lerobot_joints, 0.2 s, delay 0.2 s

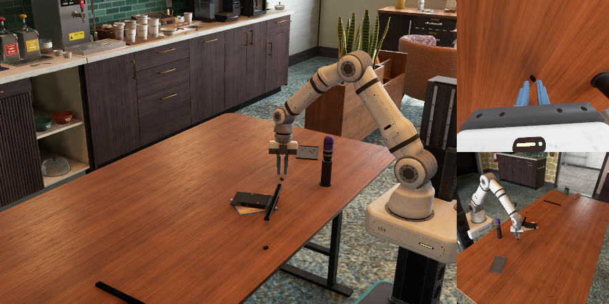R joints 88 34 102 12 51 46, 112 -512 39, 16 13 -98, -61 80 0, 15. Torso joints 380. Base. Camera 1685 611 930, -69 -62 -39, -67 74 0
{"j1.pos": 88.4, "j2.pos": 34.4, "j3.pos": 101.9, "j4.pos": 12.2, "j5.pos": 51.2, "j6.pos": 46.0, "grip.pos": 13, "t1.pos": 380.0, "forward.pos": 0.0, "left.pos": 0.0, "turn_left.pos": 0.0}

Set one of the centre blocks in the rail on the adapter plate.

{"j1.pos": 84.9, "j2.pos": 31.9, "j3.pos": 105.1, "j4.pos": 2.5, "j5.pos": 45.4, "j6.pos": 34.3, "grip.pos": 13, "t1.pos": 380.0, "forward.pos": 0.0, "left.pos": 0.0, "turn_left.pos": 0.0}
